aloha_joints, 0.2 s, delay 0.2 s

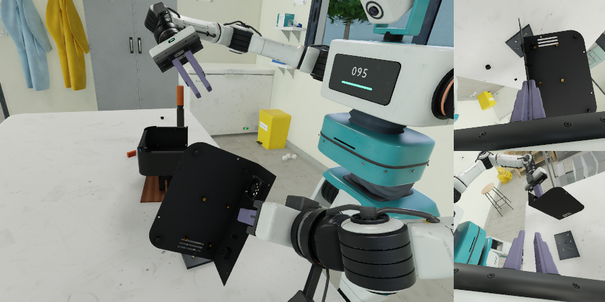R joints 105 34 -98 56 -25 93 -44, 521 -111 1123, -28 77 -57, 85 -8 -53, 20. L joints 86 62 -103 88 -25 53 62, 506 166 944, 10 -87 -48, 90 -12 41, 1. Torso joints 344. Base. Camera 700 524 1257, -34 -84 -41, -94 35 6
[1.498, 1.074, -1.790, 1.538, -0.442, 0.925, 1.090, 0.01, 1.825, 0.600, -1.713, 0.980, -0.436, 1.620, -0.767, 0.16, 0.344, 0.000, 0.000, 0.000]

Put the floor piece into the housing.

[1.476, 1.048, -1.864, 1.649, -0.045, 0.878, 1.276, 0.00, 1.864, 0.543, -1.738, 0.959, -0.397, 1.607, -0.742, 0.16, 0.332, 0.000, 0.000, 0.000]
